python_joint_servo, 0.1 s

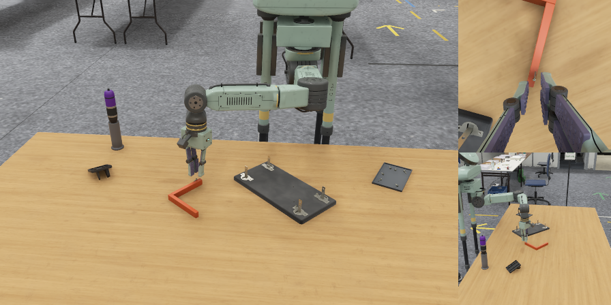R joints -8 98 89 87 -96 -90 126, 690 -340 56, 3 -2 -100, -44 -90 0, 16. Torso joints 578. Base. Camera 1841 -113 788, -86 -9 -50, -10 99 -1
arm.servo_j([-0.136, 1.712, 1.552, 1.526, -1.681, -1.569, 2.205])
arm.gripper.move(0.016)
torso.move(0.578)
base.move(0.000, 0.000, 0.000)

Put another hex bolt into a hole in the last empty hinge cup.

arm.servo_j([-0.243, 1.722, 1.539, 1.749, -1.523, -1.431, 2.098])
arm.gripper.move(0.017)
